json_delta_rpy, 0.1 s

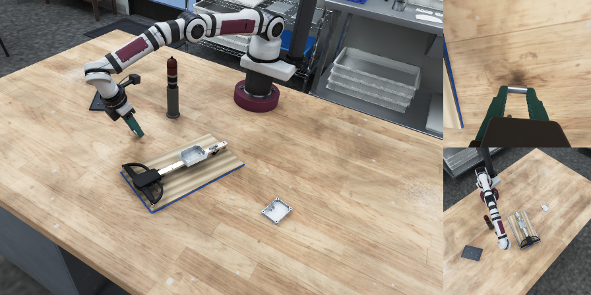R 431 -212 792, -36 10 -93, -26 -97 0, 28. Camera 1030 378 1448, -68 -33 -66, -50 86 8

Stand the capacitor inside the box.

{"arm": {"position": {"x": 0.0, "y": 5.6, "z": 7.7}, "rotation": {"roll": 0.5, "pitch": -1.4, "yaw": 2.1}, "grip": 0.26}}
